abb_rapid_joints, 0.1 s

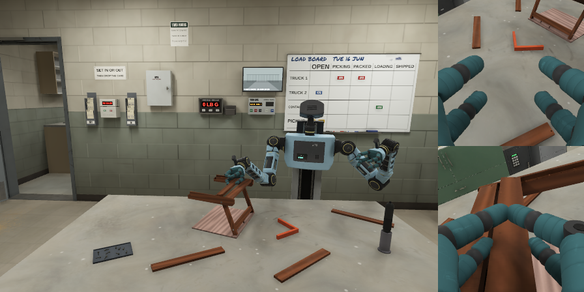R joints 33 1 22 96 17 -52 80, 694 -373 216, 98 -5 -18, -9 -96 -25, 0, tips 19 -8 127, 19 4 126, -19 23 131, -19 -24 131. L joints 10 41 34 131 92 -84 74, 442 272 300, 67 -66 -34, -70 -71 0, 46, tips 19 31 131, 19 -31 131, -19 -31 131, -19 31 131. Torso joints 582. Base. Camera 1928 -27 625, -93 -31 -18, -32 95 0
T_ROB_R: MoveAbsJ [33.1,0.5,21.9,96.4,17.2,-52.4,79.7], vmax, fine, tool0;
T_ROB_R: g_MoveTo 0.0;
T_ROB_R: Set_thumb [18.6,-8.4,127.3];
T_ROB_R: Set_index [18.6,4.2,125.8];
T_ROB_R: Set_middle [-18.6,23.0,130.9];
T_ROB_R: Set_ring [-18.6,-24.2,131.2];
T_ROB_L: MoveAbsJ [9.8,40.8,33.8,130.7,91.9,-84.1,74.4], vmax, fine, tool0;
T_ROB_L: g_MoveTo 46.1;
T_ROB_L: Set_thumb [18.6,31.3,131.3];
T_ROB_L: Set_index [18.6,-31.0,131.4];
T_ROB_L: Set_middle [-18.6,-31.0,130.8];
T_ROB_L: Set_ring [-18.6,30.9,131.4];
Set_torso [582.1];
Set_base [0.0,0.0,0.0];

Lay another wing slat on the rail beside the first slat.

T_ROB_R: MoveAbsJ [32.8,0.6,22.0,96.1,17.7,-51.4,79.3], vmax, fine, tool0;
T_ROB_R: Set_thumb [18.6,-6.1,126.3];
T_ROB_R: Set_index [18.6,0.2,123.8];
T_ROB_R: Set_middle [-18.6,1.0,122.9];
T_ROB_R: Set_ring [-18.6,-1.2,123.1];
T_ROB_L: MoveAbsJ [9.9,40.8,33.7,130.6,91.9,-84.1,74.4], vmax, fine, tool0;
T_ROB_L: g_MoveTo 46.4;
T_ROB_L: Set_thumb [18.6,31.5,131.3];
T_ROB_L: Set_index [18.6,-31.3,131.4];
T_ROB_L: Set_middle [-18.6,-31.0,131.0];
T_ROB_L: Set_ring [-18.6,31.2,131.4];
Set_base [0.0,0.2,0.0];
